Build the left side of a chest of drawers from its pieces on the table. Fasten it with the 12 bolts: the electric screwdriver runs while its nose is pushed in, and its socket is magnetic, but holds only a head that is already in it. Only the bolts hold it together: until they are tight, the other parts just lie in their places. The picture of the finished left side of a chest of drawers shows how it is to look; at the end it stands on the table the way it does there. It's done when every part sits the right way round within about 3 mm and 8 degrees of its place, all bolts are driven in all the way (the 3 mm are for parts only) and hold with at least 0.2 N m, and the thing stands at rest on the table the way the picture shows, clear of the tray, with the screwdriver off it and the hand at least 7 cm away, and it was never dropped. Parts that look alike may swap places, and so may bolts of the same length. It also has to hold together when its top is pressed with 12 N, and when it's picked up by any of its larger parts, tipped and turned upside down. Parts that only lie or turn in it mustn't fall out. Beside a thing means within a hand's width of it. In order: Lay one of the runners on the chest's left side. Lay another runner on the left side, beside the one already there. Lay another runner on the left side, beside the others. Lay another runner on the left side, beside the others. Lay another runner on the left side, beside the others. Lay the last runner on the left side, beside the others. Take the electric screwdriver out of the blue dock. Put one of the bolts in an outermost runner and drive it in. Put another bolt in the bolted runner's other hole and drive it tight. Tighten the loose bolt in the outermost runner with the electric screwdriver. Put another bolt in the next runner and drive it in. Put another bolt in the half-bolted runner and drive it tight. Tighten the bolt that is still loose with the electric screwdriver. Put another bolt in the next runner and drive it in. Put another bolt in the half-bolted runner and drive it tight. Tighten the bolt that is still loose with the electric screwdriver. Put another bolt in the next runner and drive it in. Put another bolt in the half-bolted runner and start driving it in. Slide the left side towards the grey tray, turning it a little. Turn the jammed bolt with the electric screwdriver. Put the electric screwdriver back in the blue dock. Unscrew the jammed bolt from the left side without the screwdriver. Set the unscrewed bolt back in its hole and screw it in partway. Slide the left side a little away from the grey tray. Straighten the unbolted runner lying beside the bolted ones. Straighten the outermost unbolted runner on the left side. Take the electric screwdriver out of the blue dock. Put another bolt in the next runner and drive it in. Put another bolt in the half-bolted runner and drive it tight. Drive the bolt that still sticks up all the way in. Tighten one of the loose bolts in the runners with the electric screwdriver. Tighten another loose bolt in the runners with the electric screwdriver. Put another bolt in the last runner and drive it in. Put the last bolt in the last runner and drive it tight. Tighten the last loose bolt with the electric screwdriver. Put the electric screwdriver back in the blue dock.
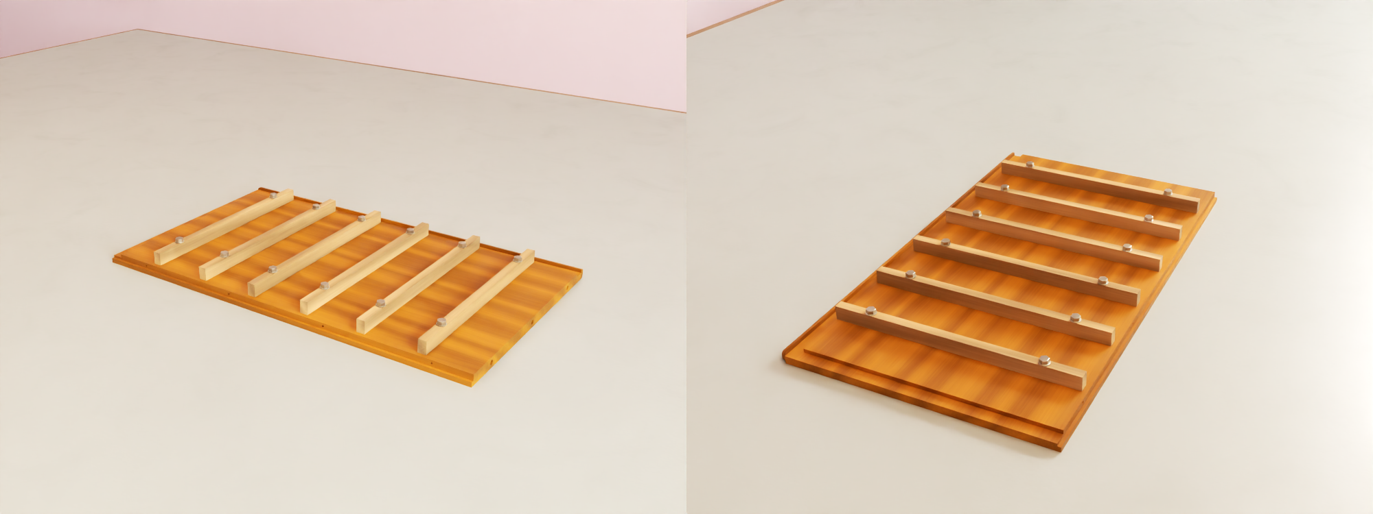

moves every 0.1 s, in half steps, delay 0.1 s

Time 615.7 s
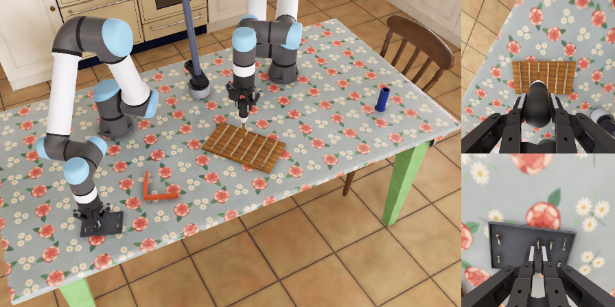C547 R374840483500600499403500478009 L507777566500600498411501545036

R501512498
R500512500
R500510500
R500508500
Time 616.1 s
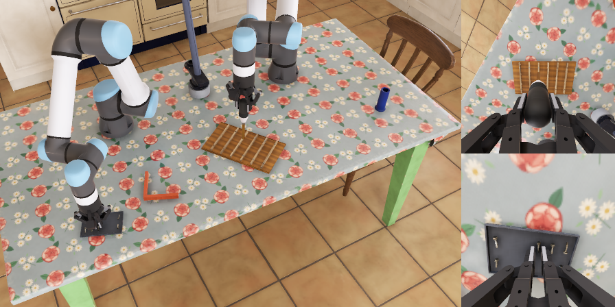C547 R374842483500600499403500478009 L507777566500600498411501545036

hold
R500504500
hold
hold
R500502500
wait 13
R500502500500500500495
R500502500500500500495
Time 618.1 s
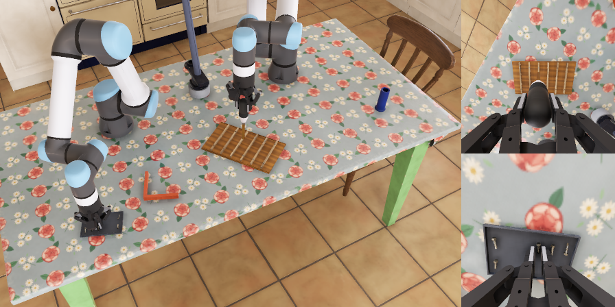C547 R374843483500600499403500478009 L507777566500600498411501545036

hold
R501508503
R501506503
R500500500500500500500
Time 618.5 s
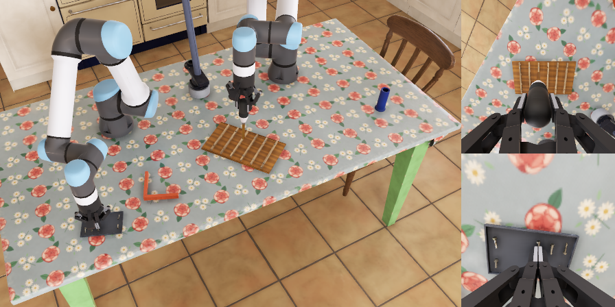C547 R374842483500600499403500478000 L507777566500600498411501545036

hold
hold
hold
hold
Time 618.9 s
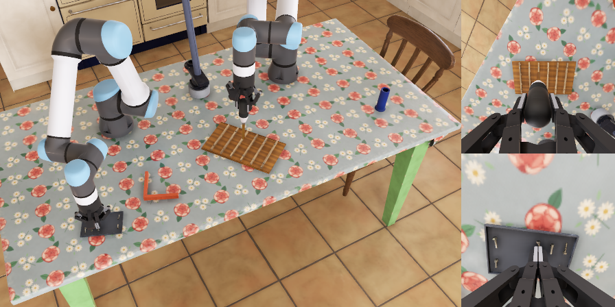C547 R374842483500600499403500478000 L507777566500600498411501545036

hold
hold
hold
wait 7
R500498500
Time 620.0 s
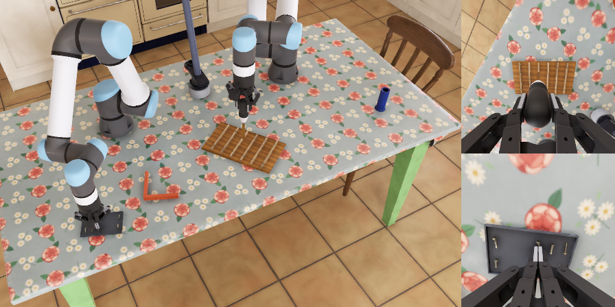C547 R374842483500600499403500478000 L507777566500600498411501545036

R500494500
R500488500500500500510
R500488500
R500488500502500501500
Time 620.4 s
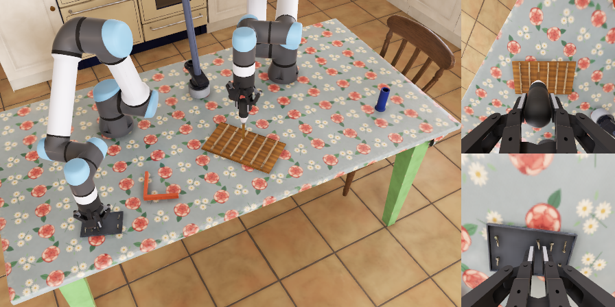C547 R374840483500600499403500478009 L507777566500600498411501545036

R500488500
R500490500
R500496500
hold
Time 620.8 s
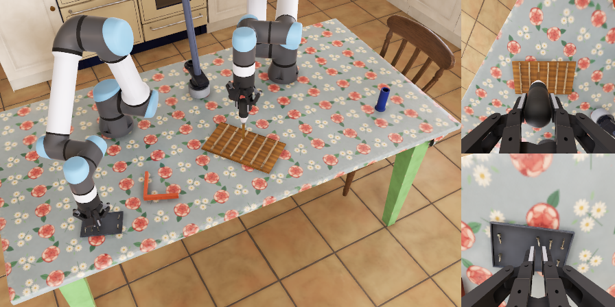C547 R374838483500600500403500478010 L507777566500600498411501545036

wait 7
R498492499
R498476499
R489474500501502498500
R471492501501506498500
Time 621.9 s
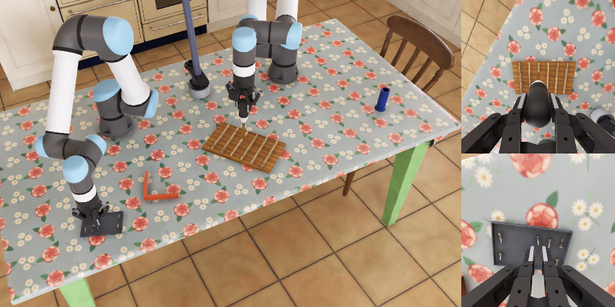C547 R374836483500600500403500478010 L507777566500600498411501545036

R465512500502506501500
R480522500
R491520500500502500500
R497510501
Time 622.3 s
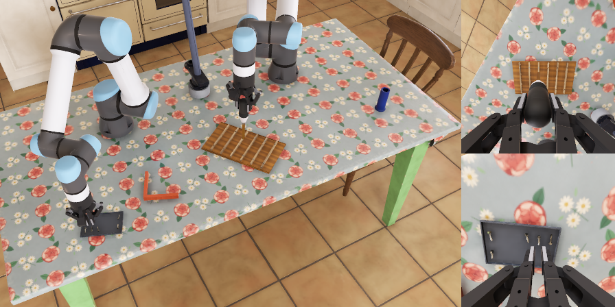C547 R369837483500600500402500481010 L507777566500600498411501545036

hold
hold
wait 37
R500502500
R501506498
